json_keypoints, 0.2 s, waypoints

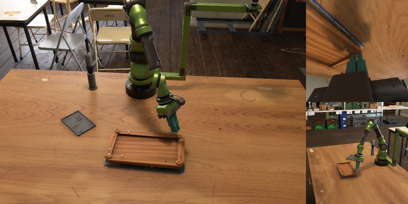R 366 177 72, 27 35 -90, -85 53 -5, 6. Camera 1166 121 830, -79 -4 -61, -6 100 1
{"arm": {"points": [334.3, 135.5, 180.4, 377.4, 170.3, 73.1, 355.3, 184.1, 71.9]}}

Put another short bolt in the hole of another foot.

{"arm": {"points": [334.7, 137.2, 175.5, 375.7, 172.8, 68.0, 358.9, 183.7, 67.0]}}
